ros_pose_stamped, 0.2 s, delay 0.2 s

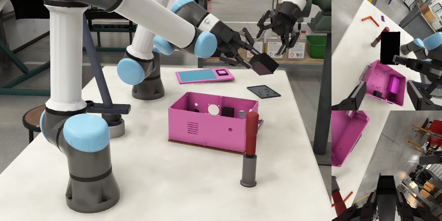R 487 -55 312, 81 -23 -54, 58 45 68, 34. L 553 30 338, -44 -58 -69, -81 -8 58, 78. Camera 427 -1422 690, -14 91 -38, 99 15 -2
right_pose: {position: {x: 0.4874, y: -0.0549, z: 0.3120}, orientation: {x: 0.500, y: 0.720, z: 0.157, w: 0.455}}
right_gripper: {position: 0.0343}
left_pose: {position: {x: 0.5530, y: 0.0300, z: 0.3381}, orientation: {x: 0.734, y: -0.551, z: 0.000, w: 0.397}}
left_gripper: {position: 0.0784}

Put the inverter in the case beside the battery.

right_pose: {position: {x: 0.4725, y: 0.0026, z: 0.2859}, orientation: {x: 0.423, y: 0.742, z: 0.183, w: 0.487}}
right_gripper: {position: 0.0208}
